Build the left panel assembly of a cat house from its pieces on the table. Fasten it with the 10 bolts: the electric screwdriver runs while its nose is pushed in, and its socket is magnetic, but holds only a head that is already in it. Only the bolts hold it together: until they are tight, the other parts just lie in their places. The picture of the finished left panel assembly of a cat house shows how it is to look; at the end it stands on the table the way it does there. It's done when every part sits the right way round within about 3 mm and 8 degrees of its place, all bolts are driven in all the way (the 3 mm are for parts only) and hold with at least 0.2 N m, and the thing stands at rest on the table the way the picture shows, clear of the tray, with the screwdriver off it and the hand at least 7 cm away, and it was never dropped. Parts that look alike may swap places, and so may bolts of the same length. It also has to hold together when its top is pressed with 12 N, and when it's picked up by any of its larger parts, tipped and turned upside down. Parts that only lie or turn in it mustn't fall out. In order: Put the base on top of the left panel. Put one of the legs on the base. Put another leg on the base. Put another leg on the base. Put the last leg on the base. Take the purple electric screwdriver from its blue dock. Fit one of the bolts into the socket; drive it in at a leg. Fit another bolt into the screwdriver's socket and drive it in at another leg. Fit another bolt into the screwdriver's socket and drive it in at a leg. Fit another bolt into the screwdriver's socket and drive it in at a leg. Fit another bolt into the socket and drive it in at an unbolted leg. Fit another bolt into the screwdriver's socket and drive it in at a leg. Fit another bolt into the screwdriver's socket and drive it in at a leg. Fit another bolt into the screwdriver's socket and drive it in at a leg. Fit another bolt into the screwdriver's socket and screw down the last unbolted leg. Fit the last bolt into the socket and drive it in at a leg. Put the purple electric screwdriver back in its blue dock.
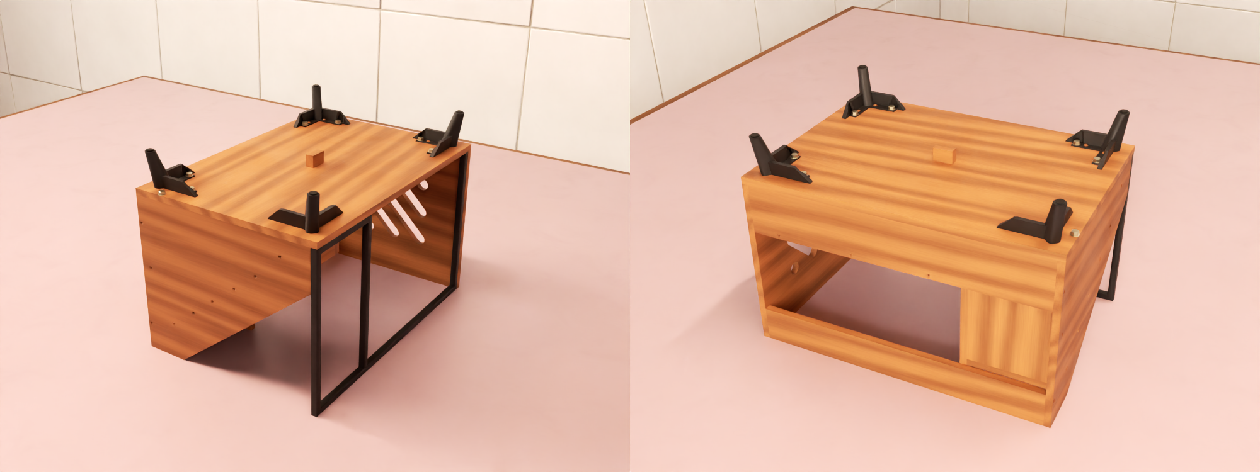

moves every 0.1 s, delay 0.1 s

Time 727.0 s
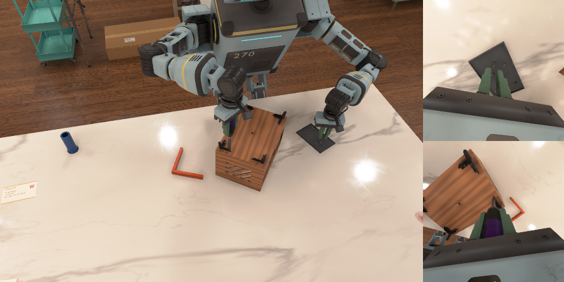C550 R513704435501600500431500428029e449660477 L618763477500600499401500513013e670710535

L499514499
L499511500
L500508501
L500504500500501500500
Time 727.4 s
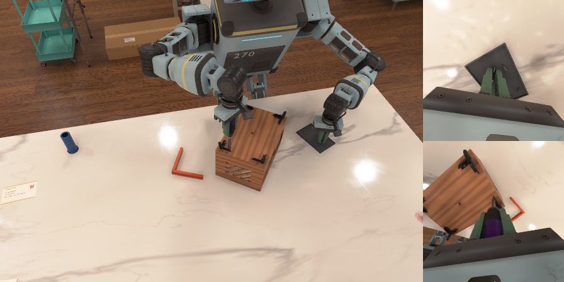C550 R513704435501600500430500428029e449660477 L618769477500600499401500514008e669712535

L500502500
L500501499500500500500
L500500499500500500497
hold
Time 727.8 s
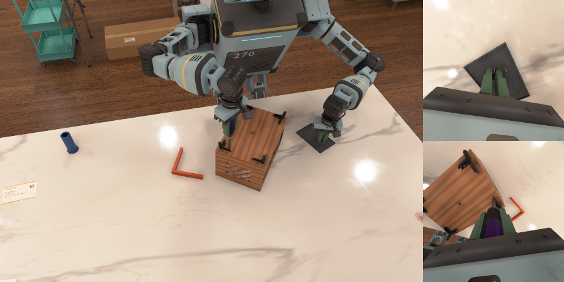C550 R513704435501600500430500428029e449660477 L618770477500600499401500515008e669712535

hold
hold
hold
hold
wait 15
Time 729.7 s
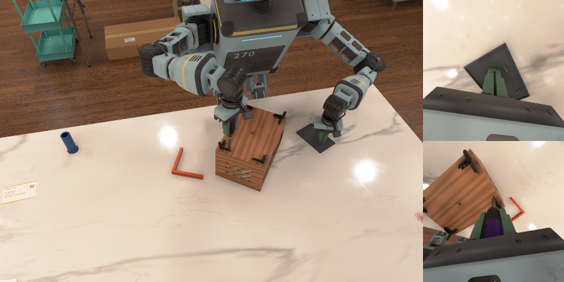C550 R513704435501600500430500428029e449660477 L618770477500600499401500515002e669712535

L499498500
L499495500500499500500
L499491500500498501500
L498487500501495502500
L496485501502488503500
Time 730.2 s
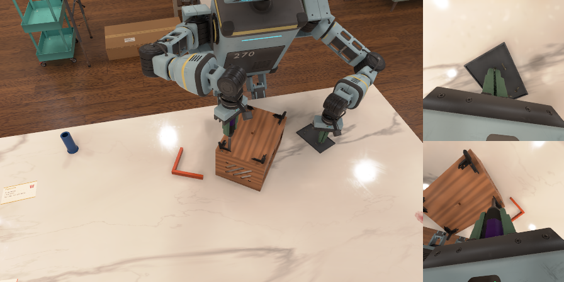C550 R513704435501600500430500428029e449660477 L618767477499600499401499512002e670711535

L493486502502480506500
L490488503503471508500e503499504
L487489504505465510500
L486490504507462511500
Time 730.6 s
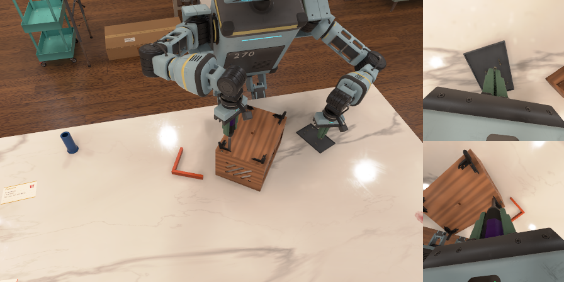C550 R513704435501600500430500428029e449660477 L614761478489599501403489478002e671711537

L486491505509460512500
L485490506511460512500
L484490505513461512500
L484490505515461511500
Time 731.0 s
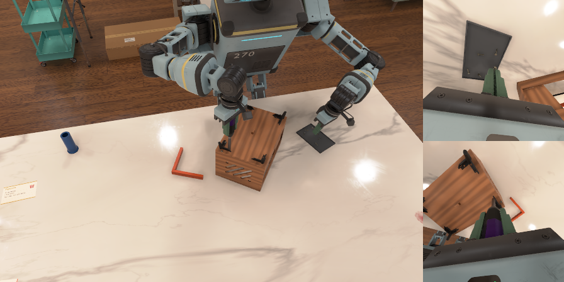C550 R513704435501600500430500428029e449660477 L609757481473596502429482432002e671713539

L485489504516462511500
L486489505518463511500
L487489505520464511500e503501507
L487488505522465510500
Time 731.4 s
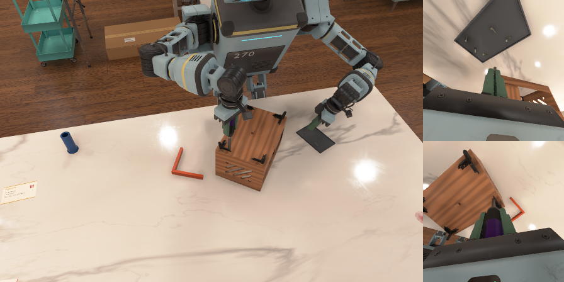C550 R513704435501600500430500428029e449660477 L601752483453588504488498401002e672716543

L487487505523465510500
R500506500 L486488505525466511500
L486488505526468511500
L486488505528470511500
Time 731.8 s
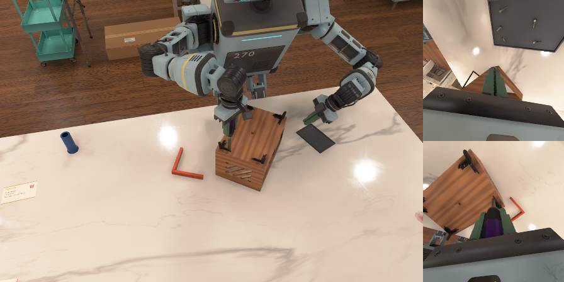C550 R513704435501600500430500428029e449660477 L596746485437578505535534413002e672717546

L487488505529471510500
L487488505531472510500
L486488505532473510500
L485488504533475510500e501501504
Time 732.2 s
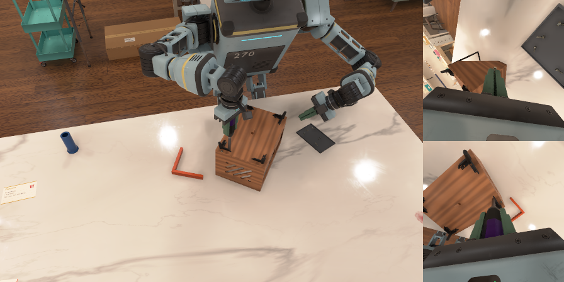C550 R513704435501600500430500428029e449660477 L590741488424564507556571457002e672719549

L485487504534476510500
L486487504535478510500
L487488504536480510500
L486488504538482510500
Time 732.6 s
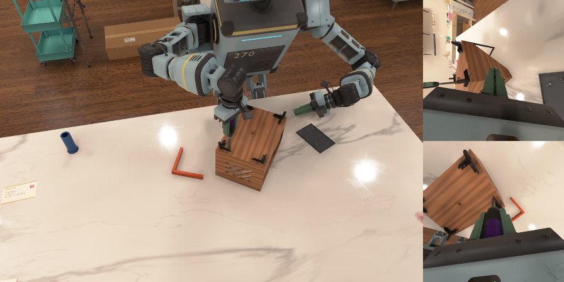C550 R513704435501600500430500428029e449660477 L584736489414551507551585510002e673719550

L486487504538483510500
L487486505539485510500
L488485505539487510500e502499503
L488486505540489510500
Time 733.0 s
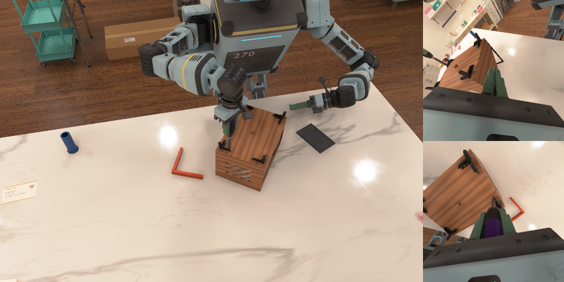C550 R513704435501600500430500428029e449660477 L578730491406533508529569566002e672721551

L489487505540491509500
L489489504537493508500
L491490503531495507500
L494493502522496506500
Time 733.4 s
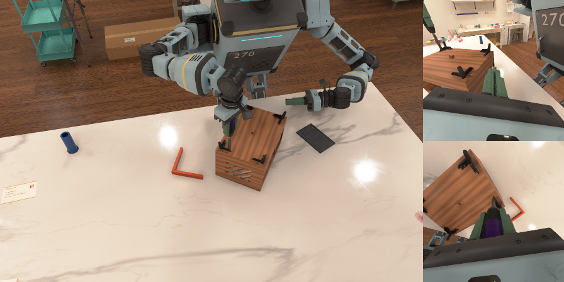C550 R513704435501600500430500428029e449660477 L573724494401515508511523597002e672721552

L496495501514498504500
L498498500507499502500
hold
hold
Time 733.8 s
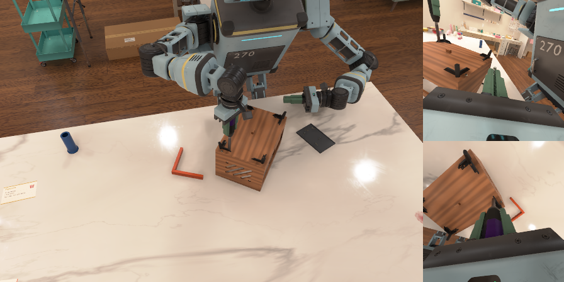C550 R513704435501600500430500428029e449660477 L571722494400507506507500600002e672722553

hold
hold
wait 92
R500505500
R500489499
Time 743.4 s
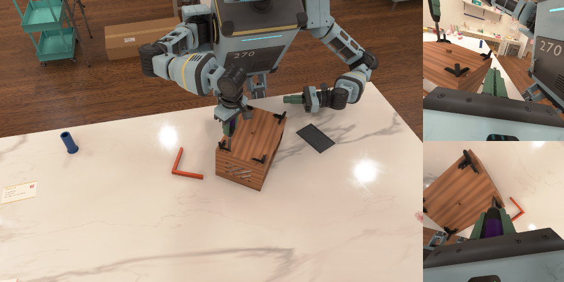C550 R513704435501600500430500428029e449660477 L571722494400507506506500600002e672722553

R500467499
R502466501
R504479505
R509492510
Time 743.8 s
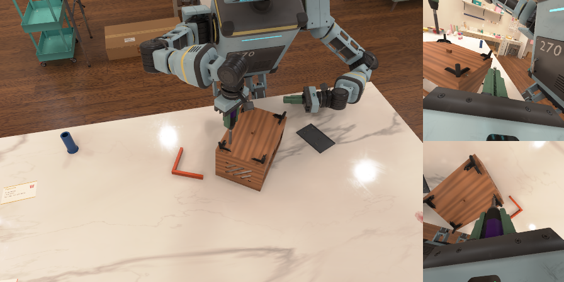C550 R514693435501600500430501428029e451656477 L571722494400507506506500600002e672722553

R516495516
R524495524 L500500500
R530494530
R533495534
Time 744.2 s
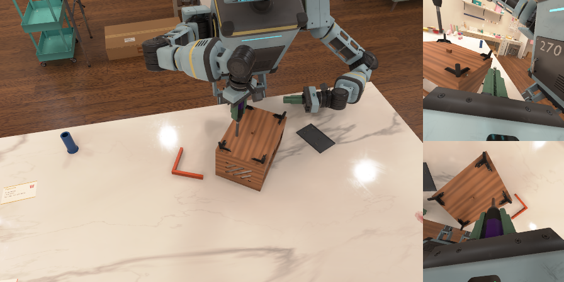C550 R522691443501600500430500428029e453654477 L571722494400507506506500600002e672722553

R535497535e518490497
R534498534
R533497534
R533497535
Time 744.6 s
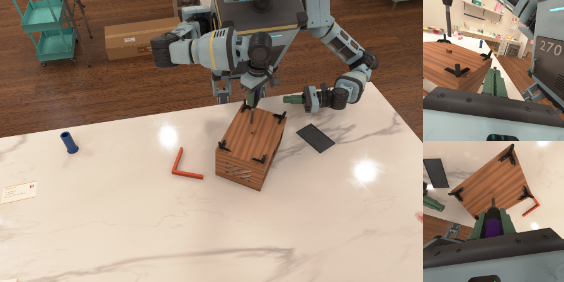C550 R536690458501600500430500428029e461651475 L571722494400507506506500600002e672722553

R534496535
R533497534
R532498535e528489501
R532498535
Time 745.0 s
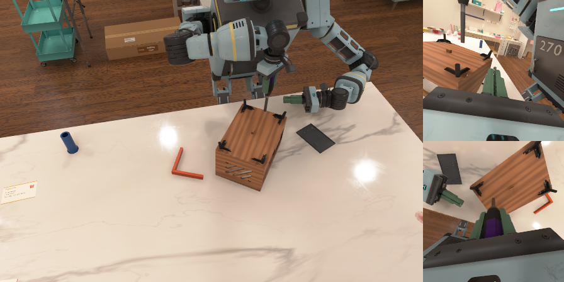C550 R551689473501600500430500428029e472647474 L571722494400507506506500600002e672722553

R534497535
R534498533
R531500530
R525502524
